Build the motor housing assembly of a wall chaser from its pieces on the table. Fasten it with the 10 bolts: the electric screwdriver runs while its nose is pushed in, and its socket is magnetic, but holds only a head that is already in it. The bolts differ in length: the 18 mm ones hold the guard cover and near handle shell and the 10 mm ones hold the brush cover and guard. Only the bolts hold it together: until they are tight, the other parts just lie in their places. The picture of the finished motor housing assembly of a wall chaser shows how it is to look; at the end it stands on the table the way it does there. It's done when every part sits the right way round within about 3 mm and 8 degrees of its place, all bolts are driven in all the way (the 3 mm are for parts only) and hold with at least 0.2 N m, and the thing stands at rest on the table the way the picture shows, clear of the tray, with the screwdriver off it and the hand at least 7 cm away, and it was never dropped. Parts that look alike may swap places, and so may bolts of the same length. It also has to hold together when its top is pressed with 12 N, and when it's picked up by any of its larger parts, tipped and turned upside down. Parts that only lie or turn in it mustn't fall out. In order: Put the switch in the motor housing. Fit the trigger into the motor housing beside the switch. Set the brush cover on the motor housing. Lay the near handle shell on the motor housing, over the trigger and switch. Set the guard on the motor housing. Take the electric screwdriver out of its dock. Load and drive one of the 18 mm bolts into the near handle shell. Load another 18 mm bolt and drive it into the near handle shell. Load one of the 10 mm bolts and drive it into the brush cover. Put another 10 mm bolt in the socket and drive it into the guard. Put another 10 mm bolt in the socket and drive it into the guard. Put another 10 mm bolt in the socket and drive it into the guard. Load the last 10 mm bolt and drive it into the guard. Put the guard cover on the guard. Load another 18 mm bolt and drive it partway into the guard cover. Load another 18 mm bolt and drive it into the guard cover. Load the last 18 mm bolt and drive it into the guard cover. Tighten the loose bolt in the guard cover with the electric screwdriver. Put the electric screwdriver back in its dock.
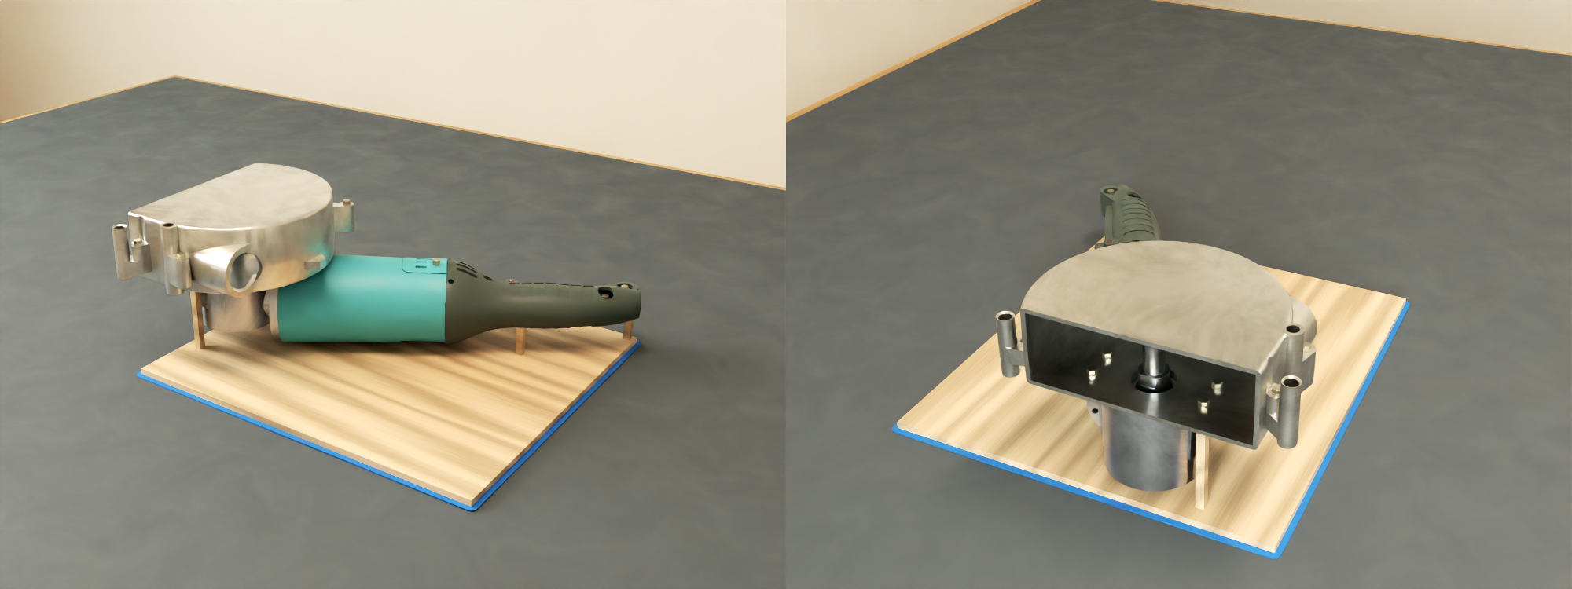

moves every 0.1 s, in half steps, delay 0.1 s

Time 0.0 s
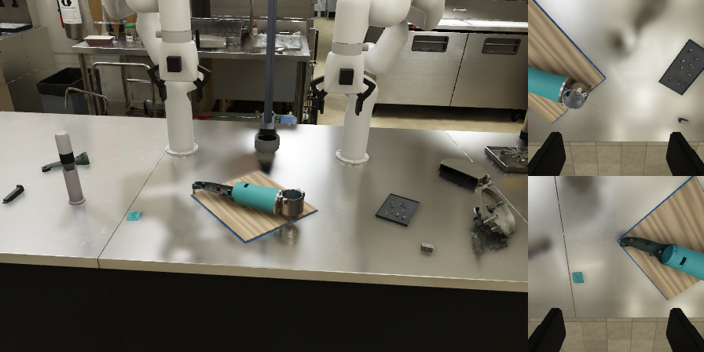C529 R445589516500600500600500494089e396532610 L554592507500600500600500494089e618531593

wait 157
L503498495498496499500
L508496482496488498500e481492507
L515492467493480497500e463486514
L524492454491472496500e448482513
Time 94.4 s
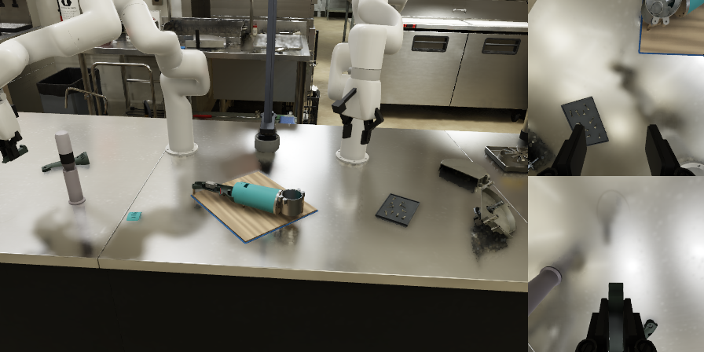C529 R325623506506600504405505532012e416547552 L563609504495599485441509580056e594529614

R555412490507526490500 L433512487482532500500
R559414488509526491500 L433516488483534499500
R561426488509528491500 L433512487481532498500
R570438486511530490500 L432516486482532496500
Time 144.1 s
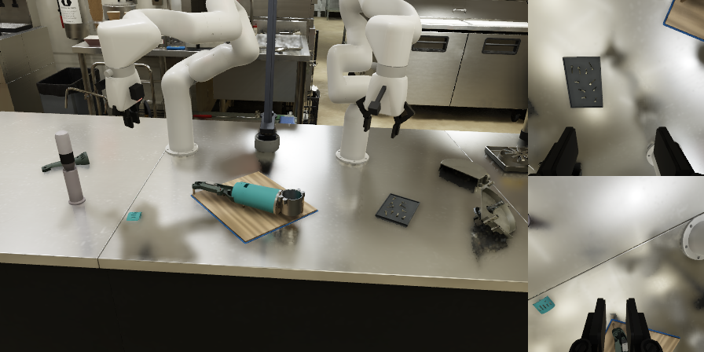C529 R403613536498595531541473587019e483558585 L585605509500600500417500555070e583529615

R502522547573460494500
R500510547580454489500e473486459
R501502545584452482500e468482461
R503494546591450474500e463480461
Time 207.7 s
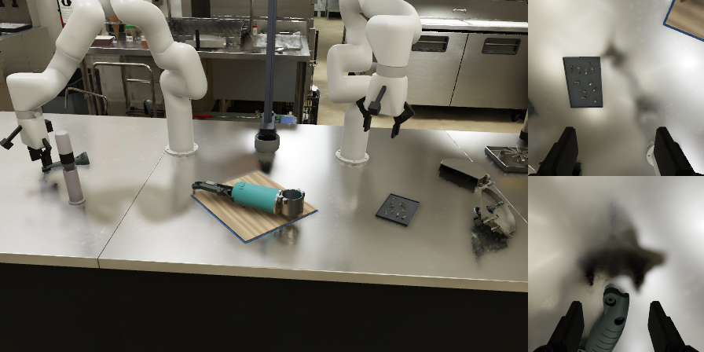C529 R314657555500600500418500557053e399537574 L585605509500600500417500555070e583529615

R498510499
R498510499
R500510500
R502512501
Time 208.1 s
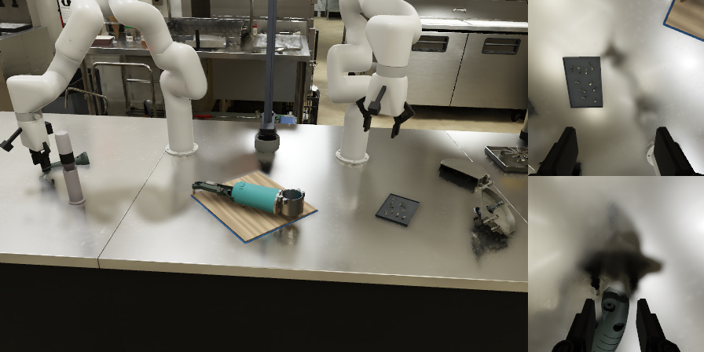C529 R314659555499600500418500557039e398538573 L585605509500600500417500555070e583529615

R502512501
R500512500
R498510499
R498508499
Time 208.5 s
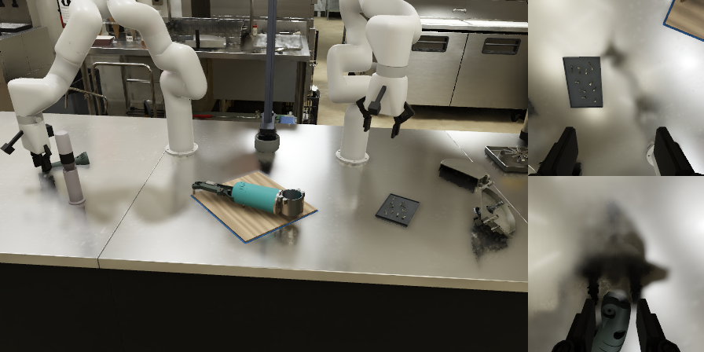C529 R314662555500600500418500557039e396539572 L585605509500600500417500555070e583529615

R498506499
R500508500
R503508499
R500504500
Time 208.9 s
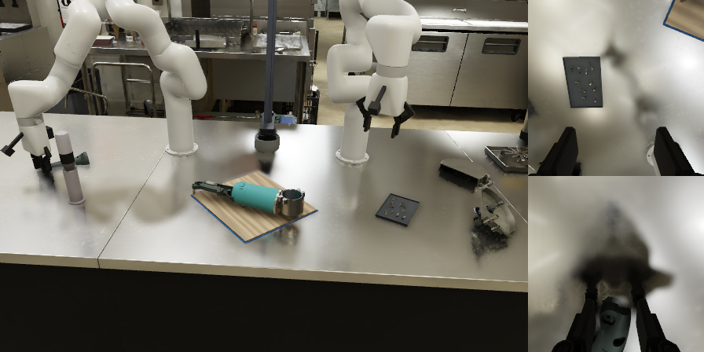C529 R314663555500600500418500557039e396539572 L585605509500600500417500555070e583529615

R500504500
R500504500
R500504500
R500504500
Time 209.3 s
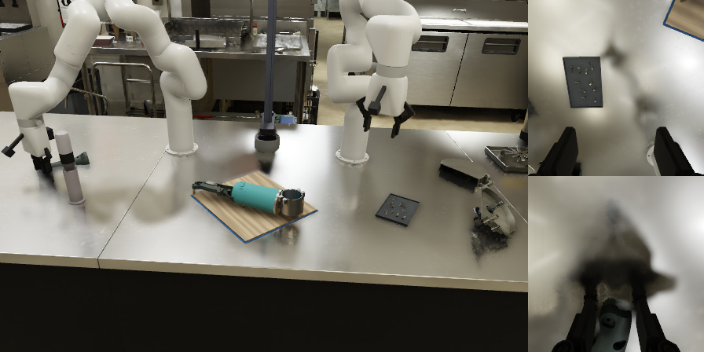C529 R314664555500600500418500557039e395540572 L585605509500600500417500555070e583529615

R500500500
hold
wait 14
R500500500500500500461
hold
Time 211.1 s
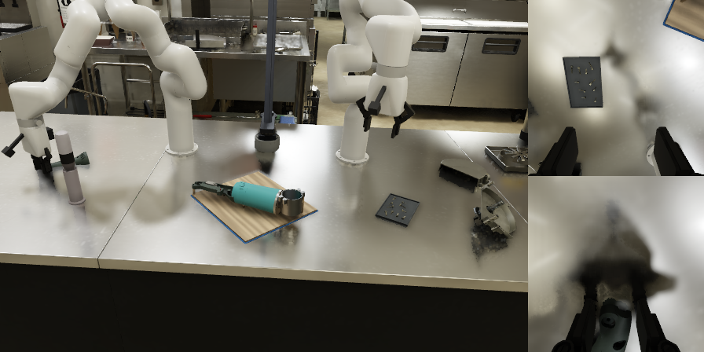C529 R314664555500600500418500557039e395540572 L585605509500600500417500555070e583529615

hold
hold
hold
hold
